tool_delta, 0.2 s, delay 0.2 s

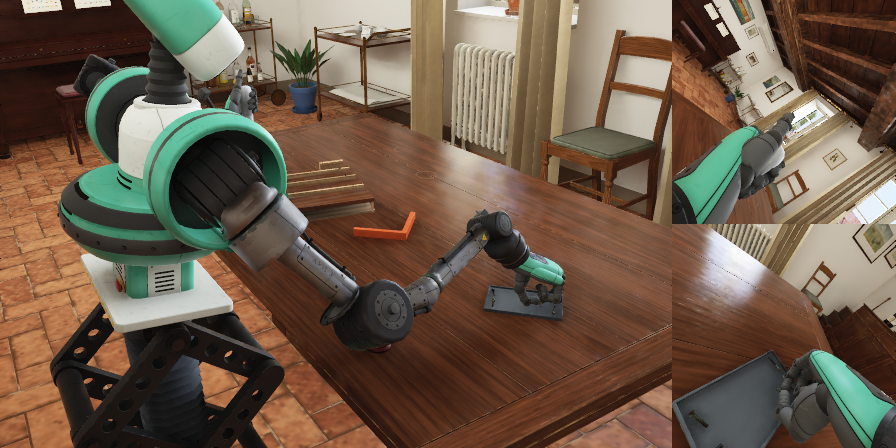R 367 694 1099, 6 100 1, 99 -6 11, 0, tips 18 41 105, 20 53 107, 7 44 70, -10 41 62, -22 40 56. L -220 409 1830, 91 -25 33, 37 11 -92, 0, tips 69 -94 79, 21 -35 77, 5 -29 66, -11 -27 62, -26 -32 68. Base. Camera 706, -2 41 91, 100 4 0

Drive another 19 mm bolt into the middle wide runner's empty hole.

R500500501500500500500t501506497i501493496m500500498r500500499l501501498 L502501501500499500500t496499502i500501494m500497494r500498496l500499496 B500500500
